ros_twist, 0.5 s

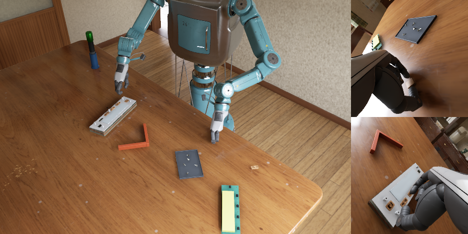R 611 -117 84, 0 0 -100, 98 22 0, 19, tips 17 23 106, 17 71 108, 6 44 74. L 592 373 -3, 0 0 -100, -93 -36 0, 13, tips 18 -27 107, 17 -67 108, 6 -43 74. Base. Camera 1599 821 1044, -64 -42 -64, -54 84 -1

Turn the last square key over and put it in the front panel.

right_twist: {linear: {x: 0.000, y: 0.000, z: 0.000}, angular: {x: 0.00, y: 0.00, z: 0.00}}
right_gripper: {position: 0.018}
right_thumb: {thumb_x: 0.000, thumb_y: 0.000, thumb_z: 0.000}
right_index: {index_x: 0.000, index_y: 0.000, index_z: 0.000}
right_middle: {middle_x: 0.000, middle_y: 0.000, middle_z: 0.000}
left_twist: {linear: {x: 0.001, y: 0.000, z: -0.008}, angular: {x: 0.00, y: 0.00, z: 0.00}}
left_gripper: {position: 0.014}
left_thumb: {thumb_x: 0.000, thumb_y: 0.000, thumb_z: 0.000}
left_index: {index_x: 0.000, index_y: 0.000, index_z: 0.000}
left_middle: {middle_x: 0.000, middle_y: 0.000, middle_z: 0.000}
cmd_vel: {linear: {x: 0.000, y: 0.000}, angular: {z: 0.000}}
